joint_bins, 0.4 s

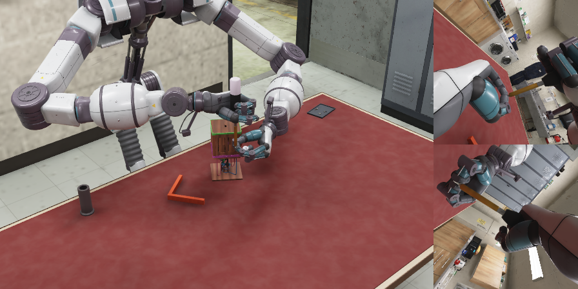R joints 80 56 -65 113 57 -5 -74, 796 -99 378, 97 24 -2, -24 97 -1, 0, tips 47 75 129, 29 48 84, 7 48 83. L joints 71 35 -70 94 140 -14 13, 717 -120 222, -25 -97 1, -96 25 16, 0, tips 25 -50 133, 28 -65 136, 9 -54 84. Torso joints 483. Base. Camera 1909 -1136 1180, -67 53 -51, 63 78 -2

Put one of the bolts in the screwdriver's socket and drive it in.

129 128 129 129 128 126 129 0 128 128 128 128 128 128 128 128 128 128 128 128 128 128 128 128 0 128 128 128 127 127 129 128 128 128 128 128 128 128
